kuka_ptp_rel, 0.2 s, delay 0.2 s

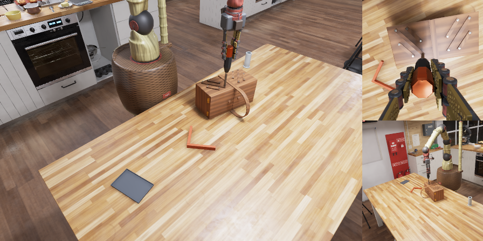R joints -16 -1 26 99 0 57 36, 503 137 1093, -2 0 -100, 35 94 -1, 31. Torso joints 225. Base. Camera 1090 -685 1587, -55 49 -67, 68 73 -2

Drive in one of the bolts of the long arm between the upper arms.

PTP_REL {A1 0.01, A2 -0.03, A3 0.02, A4 0.05, A5 0.00, A6 -0.04, A7 -0.01}
GRIP(0.0)
